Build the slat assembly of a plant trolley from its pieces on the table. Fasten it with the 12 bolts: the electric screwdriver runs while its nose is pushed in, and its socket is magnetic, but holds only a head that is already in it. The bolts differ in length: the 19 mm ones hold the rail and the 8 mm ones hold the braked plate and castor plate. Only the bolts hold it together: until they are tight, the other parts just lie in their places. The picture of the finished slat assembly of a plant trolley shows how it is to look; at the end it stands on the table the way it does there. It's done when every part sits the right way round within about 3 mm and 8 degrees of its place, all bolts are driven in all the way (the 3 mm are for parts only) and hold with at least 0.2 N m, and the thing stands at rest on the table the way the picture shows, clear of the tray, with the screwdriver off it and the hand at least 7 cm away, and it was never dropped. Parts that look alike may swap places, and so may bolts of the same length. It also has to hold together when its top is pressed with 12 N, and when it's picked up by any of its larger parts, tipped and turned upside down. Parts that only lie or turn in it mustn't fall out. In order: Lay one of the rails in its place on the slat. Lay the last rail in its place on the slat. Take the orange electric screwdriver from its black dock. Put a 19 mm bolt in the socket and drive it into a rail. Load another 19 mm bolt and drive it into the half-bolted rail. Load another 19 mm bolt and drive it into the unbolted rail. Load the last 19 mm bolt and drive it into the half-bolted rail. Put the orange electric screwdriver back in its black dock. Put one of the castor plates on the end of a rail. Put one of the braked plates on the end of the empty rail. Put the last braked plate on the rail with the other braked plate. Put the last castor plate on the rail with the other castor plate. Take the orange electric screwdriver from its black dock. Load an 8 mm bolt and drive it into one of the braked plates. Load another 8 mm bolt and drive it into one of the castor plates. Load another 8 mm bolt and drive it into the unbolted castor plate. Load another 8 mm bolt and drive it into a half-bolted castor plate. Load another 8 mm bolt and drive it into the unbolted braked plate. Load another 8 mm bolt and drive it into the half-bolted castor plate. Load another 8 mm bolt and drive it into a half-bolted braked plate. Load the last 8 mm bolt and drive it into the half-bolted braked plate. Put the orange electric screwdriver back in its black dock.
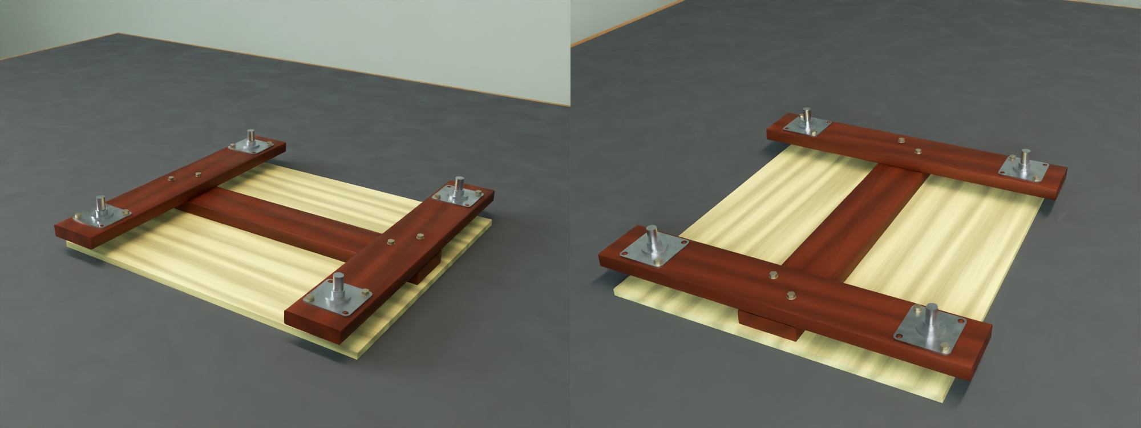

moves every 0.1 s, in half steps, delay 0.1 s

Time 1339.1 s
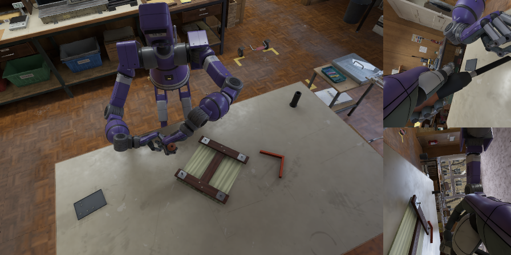C553 R457739401575558468558465574000t518538606i519554607m506544564r490542557e378735460 L467711368487577437599517501000t566405579i521470573m505474565r489475560e541691453

hold
L499498503
hold
hold
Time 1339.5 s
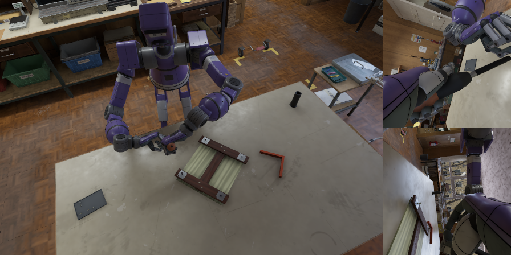C553 R457739401575558468558466574000t518538606i519554607m506544564r490542557e379735460 L467711368488577437599516501000t566405579i521470573m505474565r489475560e541691453

L500498500
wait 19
Rt499502499
hold
hold
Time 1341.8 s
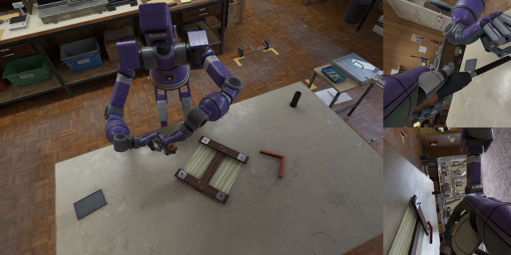C553 R457739401575558468558466574000t518538606i519554607m506544564r490542557e379735460 L467711368488577437599516501000t566405579i521470573m505474565r489475560e541691453

hold
hold
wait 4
Rt501502499
hold
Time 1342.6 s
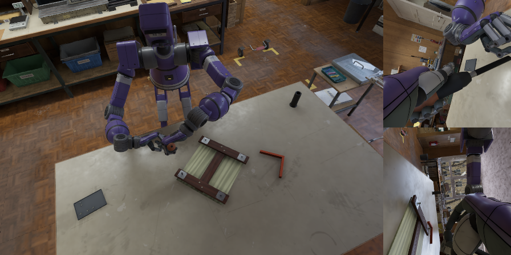C553 R457739401575558468558466574000t518538606i519554607m506544564r490542557e379735460 L467711368488577437599516501000t566405579i521470573m505474565r489475560e541691453

hold
Rt500502500
hold
hold
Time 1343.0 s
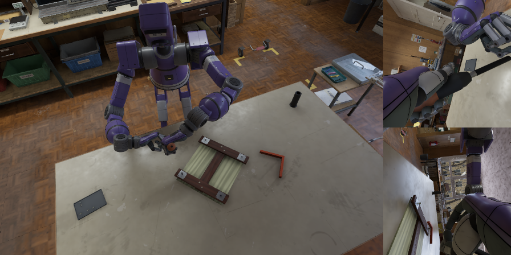C553 R457739401575558468558466574000t518539605i519554607m506544564r490542557e379735460 L467711368488577437599516501000t566405579i521470573m505474565r489475560e541691453

hold
hold
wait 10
Rt500502499
hold
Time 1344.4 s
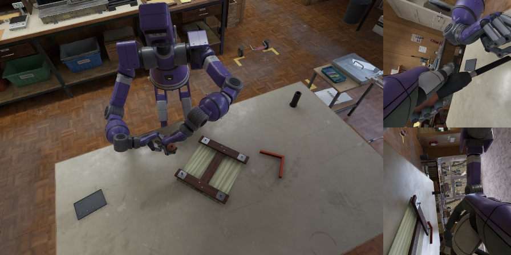C553 R457739401575558468558466574000t518538606i519554607m506544564r490542557e379735460 L467711368488577437599516501000t566405579i521470573m505474565r489475560e541691453

hold
hold
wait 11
R502498499
R504498495
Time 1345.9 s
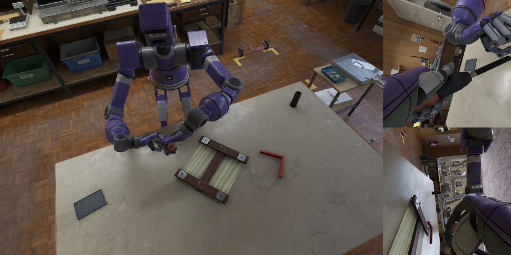C553 R457739401575558468558466574000t518538606i519554607m506544564r490542557e379735460 L467711368488577437599516501000t566405579i521470573m505474565r489475560e541691453

R510498493
R512498489
R513496486
R508494489
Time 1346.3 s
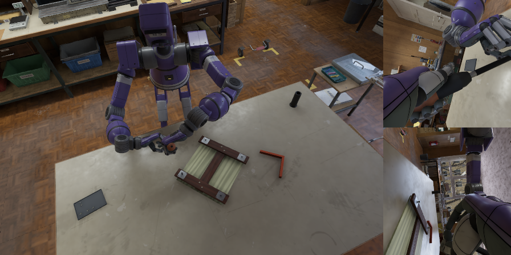C553 R459739399575558468558466574000t518538606i519554607m506544564r490542557e380735458 L467711368488577437599516501000t566405579i521470573m505474565r489475560e541691453

R504494495
R501494497
R501494497
R501494497
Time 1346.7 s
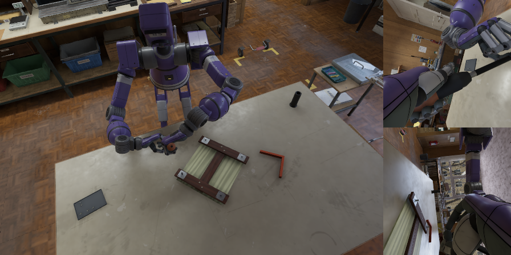C553 R460738398575558468558466574000t518538606i519554607m506544564r490542557e382734457 L467711368488577437599516501000t566405579i521470573m505474565r489475560e541691453

R501496497
hold
R502498499
hold
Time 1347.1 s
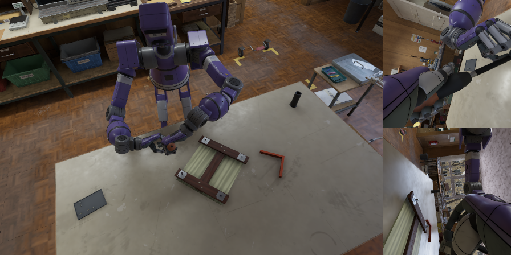C553 R460737398575558468558466574000t518538606i519554607m506544564r490542557e382733456 L467711368488577437599516501000t566405579i521470573m505474565r489475560e541691453

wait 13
R498500501
R496504502
hold
hold
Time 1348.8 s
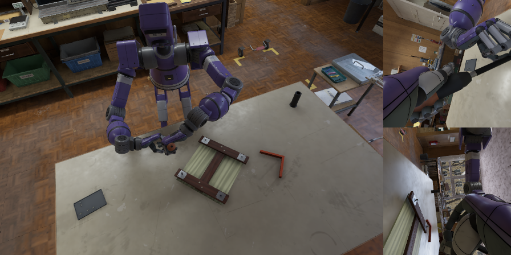C553 R460737398575558468558466574000t518538606i519554607m506544564r490542557e382733456 L467711368488577437599516501000t566405579i521470573m505474565r489475560e541691453

hold
R501498502
hold
R500496500
hold
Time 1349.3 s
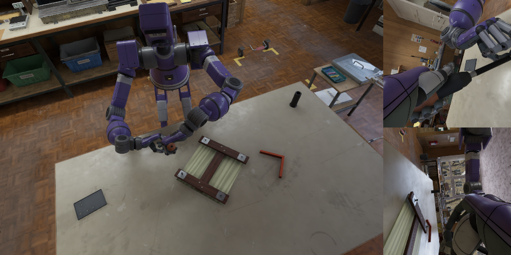C553 R460737398575558468558466574000t518538606i519554607m506544564r490542557e382734456 L467711368488577437599516501000t566405579i521470573m505474565r489475560e541691453

hold
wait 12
R500502500
R500504500
R499504503
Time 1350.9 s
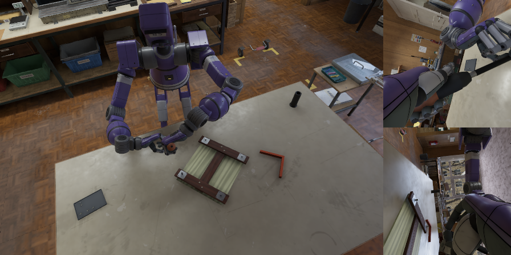C553 R460737398575558468558466574000t518538606i519554607m506544564r490542557e382733456 L467711368488577437599516501000t566405579i521470573m505474565r489475560e541691453

hold
R500500500
R501498497
R502496499
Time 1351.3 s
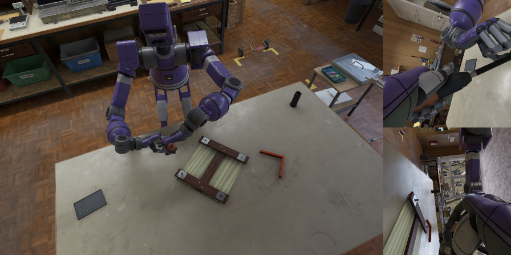C553 R460737398575558468558466574000t518538606i519554607m506544564r490542557e382734456 L467711368488577437599516501000t566405579i521470573m505474565r489475560e541691453

hold
R500498500
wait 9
R502498499
hold
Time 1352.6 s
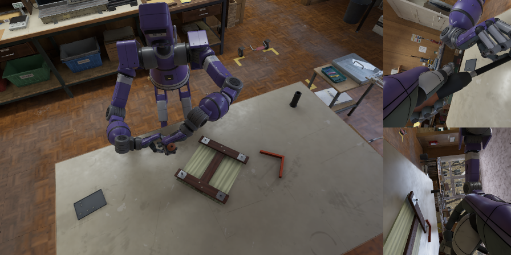C553 R460737398575558468558466574000t518538606i519554607m506544564r490542557e382733456 L467711368488577437599516501000t566405579i521470573m505474565r489475560e541691453

R501498497
R499498498
R500498500
hold
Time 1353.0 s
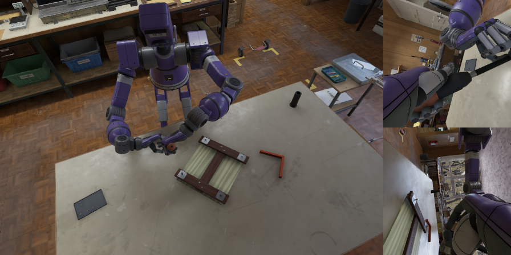C553 R460736397575558468558466574000t518538606i519554607m506544564r490542557e383733456 L467711368488577437599516501000t566405579i521470573m505474565r489475560e541691453

hold
hold
hold
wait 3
R500498500498504501500 L501498502501496497500
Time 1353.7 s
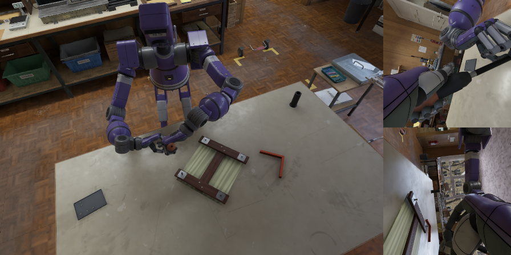C553 R460736397575558468558466574000t518538606i519554607m506544564r490542557e382733456 L467711368488577437599516501000t566405579i521470573m505474565r489475560e541691453

R500496500497510506500 L504498503503490494500
R499496503496514509500 L505500502504484491500
R501496502496516509500 L506500503506482490500
R501498502496518509500 L506500503506482490500
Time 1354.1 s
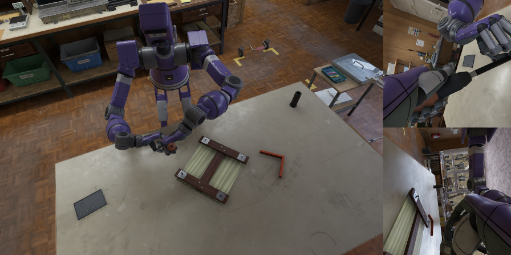C553 R460736397571560462563470571000t518538606i519554607m506544564r490542557e380734457 L468711368495578438599513507000t565405579i521470573m505474565r489475560e541689453

R503498501494518510500 L505500502505482488500
R504500503495518512500 L504500503505482488500e495474496
R504498503495516512500e481498503 L505498504504484491500
R502496504495516512500 L505498504506482490500
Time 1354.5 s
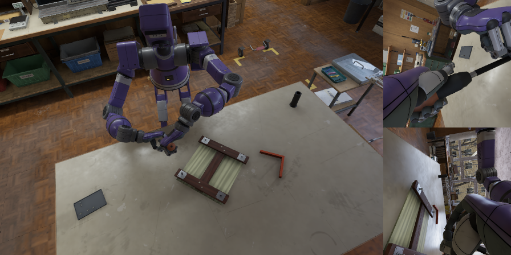C553 R460736397559564450576479562000t518538606i519554607m506544564r490542557e377735459 L470712369511581442597503522000t565405579i521470573m505474565r489475560e540684452

R500492500494516510500 L505494502505482488500
R499502503496518509500 L505504504505482488500
R498498501496518509500 L505498504503482489500
R498498501497516511500t499502499 L505500504506482490500
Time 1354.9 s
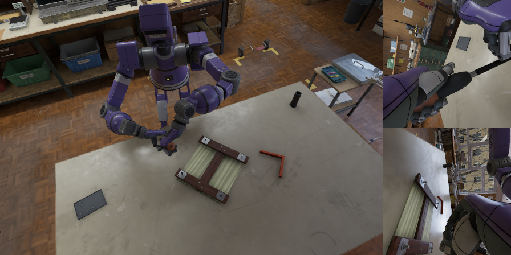C553 R460736397547566441584487552000t519539606i520553606m506544564r490542557e373734460 L472712370524581447594495534000t565405579i521470573m505474565r489475560e538680451

R500498500494516510500 L505500504506484490500
R501500497497510506500t500502499i500499500 L504498503503490492500
R501502497502498499500t499502499 L501500502500502500500
R501500497504488491500 L497500499497514508500
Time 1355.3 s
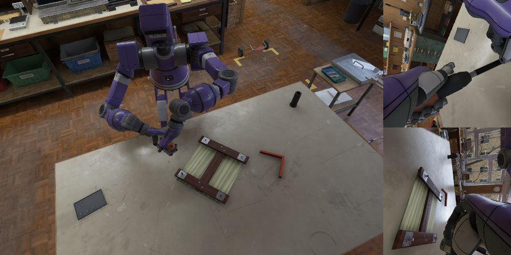C553 R459736397538567436589493545000t519541605i520552606m506544564r490542557e372733461 L473711370534581452590488543000t565404579i521470573m505474565r489475560e535677450

R502500499503482489500i500499500 L495500498497518511500
R502500499503482489500 L493500499495518512500
R500498500506482490500 L493498499495518512500
R500498500506482490500 L494500501497518511500
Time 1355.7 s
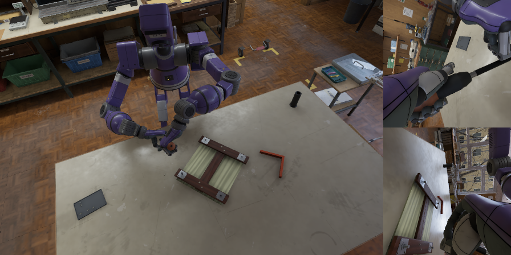C553 R460736397550565443582485555000t519541605i520552606m506544564r490542557e373733460 L472712370521581445595497532000t565404579i521470573m505474565r489475560e538680451

R498496501505482488500 L493500499497518511500
R497498499505482488500 L493500499497518511500
R496500497505482488500 L493500499495518512500
R495500496503482489500 L495500498495516512500
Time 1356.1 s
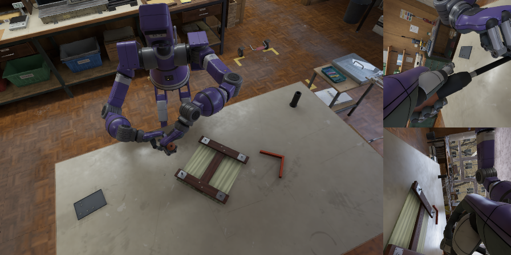C553 R460736397562563453573476564000t519541605i520552606m506544564r490542557e375734459 L470711369508580441598505519000t565404579i521470573m505474565r489475560e540684452

R497500495505482488500 L495498498497516511500
R500500496505482488500 L493498499497518511500
R503500496506482490500 L493498499497518511500
R504500498504486491500 L494498501498514510500
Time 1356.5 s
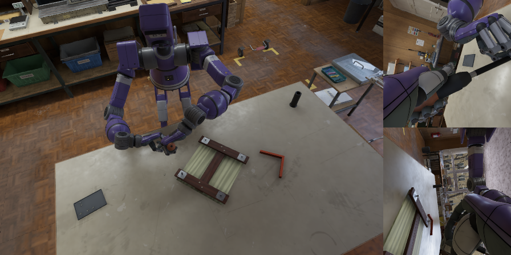C553 R460736397571559462564470571000t518541605i520552606m506544564r490542557e379734457 L468711368495578438599512508000t565404579i521470573m505474565r489475560e541688453

R502498499502492495500 L496498502498508505500
hold
hold
R501500502
hold
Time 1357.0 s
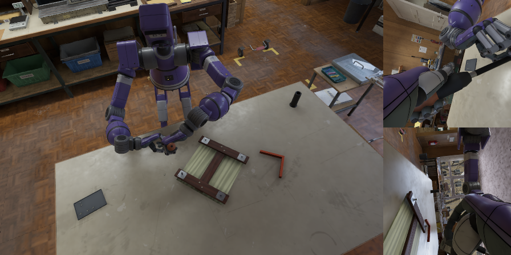C553 R460736397575557468558466574000t518541605i520552606m506544564r490542557e382733455 L467711368488577437599516501000t565405579i521470573m505474565r489475560e541691453

R501500502
R501500502
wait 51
Rm500500501
Rt499500500i500501501m500500502r500500502
Rt499496501i499506502m500497504r500499505
Rt499492502i498509502m500499505r500499505
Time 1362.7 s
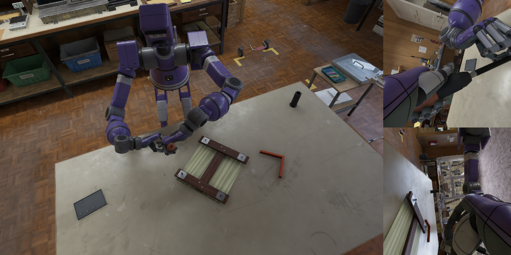C553 R460736398576557468557466574000t518541605i520552606m506544565r490542557e382733455 L467711368488577437599516501000t565405579i521470573m505474565r489475560e541691453

Rt499492502m500500504r500499506
Rt499493501m500500503r500499505
Rt500497500i500502500m500500502
Rt500499500m500500502
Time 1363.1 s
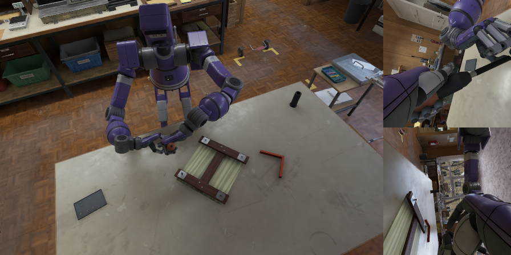C553 R460736398576557468557466574005t517532607i518560608m506543570r490540565e382733455 L467711368488577437599516501000t565405579i521470573m505474565r489475560e541691453

R498500501t500501500m500500502
R492494502m500500502 L503490496
R485488506m500500502 L505482493
R474480511 L511474490502498499500
R467474515501502502500m500501502 L519472490499496498500
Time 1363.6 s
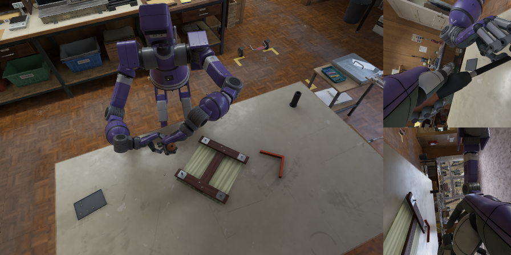C553 R459735398576557468557466574005t517532607i518561608m506543572r490540566e380733456 L467710368488577437599517501000t565405579i521470573m505474565r489475560e541690453

R465480511502508504500 L535476502495492496500e524478512
R468492503504516507500 L552484518493486490500
R475500500508524511500e459494521 L570490533489480488500
R480502497511530512500 L584494544485476485500
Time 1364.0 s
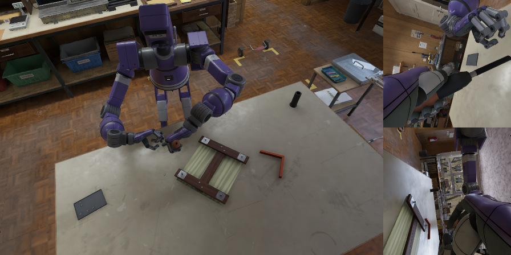C553 R452731400572560464563467570005t517533607i518562608m506544574r490540566e374733459 L475705368495575434599513507000t565405579i521470573m505474565r489475560e545686456

R483504498511532512500 L593498548484474483500
R484500495511534512500 L597498546486474482500
R484502495512534514500 L596498545486472482500
R483502498512532514500 L594500545485472485500
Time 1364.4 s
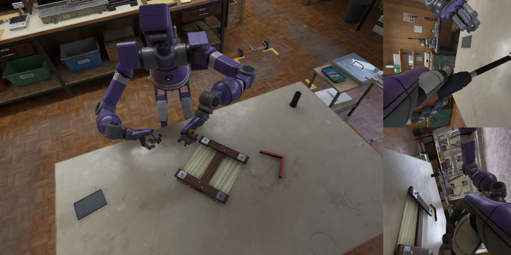C553 R447732399556569454581469550005t517533607i518562608m506544574r490540566e366731463 L495704377516566426597503524000t565405579i521470573m505474565r489475560e561685469

R483502498511532512500 L593500548484472483500
R484500495513534511500 L591500549486472482500
R484500495512534510500 L589498544486474482500e536498565
R483502493514534509500 L588500539487474484500
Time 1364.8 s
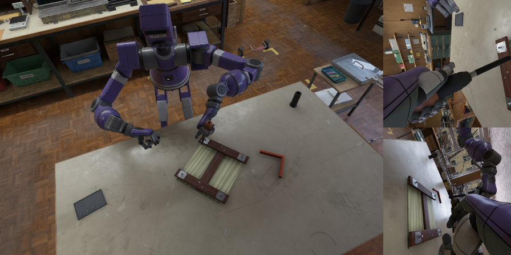C553 R443733398539577450592473529005t517533607i518562608m506544574r490540566e361728465 L514704386536555424591497541000t565405579i521470573m505474565r489475560e572686483

R483504493515532508500 L582498536487476484500
R481502494515534508500 L571498533489478488500
R482504496515534508500 L556500525493482490500
R483502493516532505500 L542500519494488492500
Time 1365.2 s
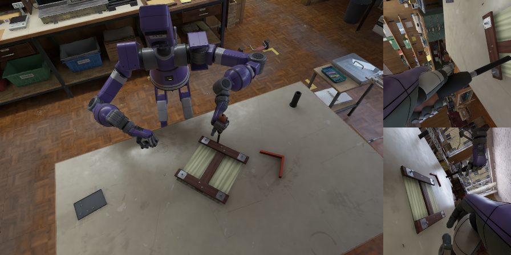C553 R438733396518585451598478499005t517533607i518562608m506544574r490540566e358726465 L534703395557540428580492559000t565405579i521470573m505474565r489475560e578687496

R482502491518532504500 L530500514495492494500
R483502493517532502500 L518500509498494496500
R480502492517534502500 L509500504
R480504492517534502500 L501498502500498500500
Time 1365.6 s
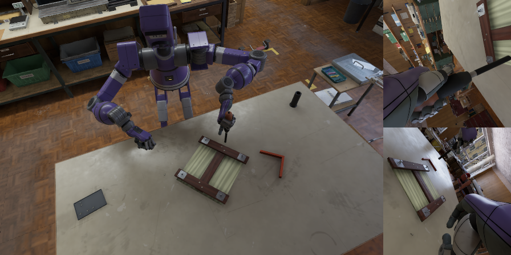C553 R434734395505591460595483473005t517533607i518562608m506544574r490540566e358724464 L542703398563535431576491565000t565405579i521470573m505474565r489475560e579687501

R480504492518534500500
R479504491517532498500 L498500501
R479502491517532498500
R477504492516534496500
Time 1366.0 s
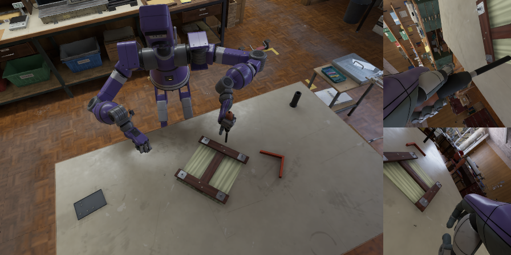C553 R429735394497596472585488449005t517533607i518562608m506544574r490540566e360724462 L542703398564534431575491565000t565405579i521470573m505474565r489475560e579687501

R477504492516534496500
R479504491516532496500
R479504491515532494500
R479504491514532493500
